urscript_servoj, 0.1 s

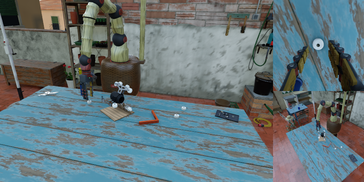R joints 17 13 48 104 0 15 90, 434 -121 67, 0 0 -100, 96 -27 0, 50. Torso joints 273. Base. Camera 1550 519 664, -89 -21 -41, -24 97 2
servoj([0.2923, 0.2335, 0.8317, 1.8084, -0.0010, 0.2607, 1.5690])
rq_move(158)
set_torso([0.273])
set_base([0.000, 0.000, 0.0000])

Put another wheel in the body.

servoj([0.2914, 0.2408, 0.8349, 1.8037, -0.0009, 0.2555, 1.5699])
rq_move(157)
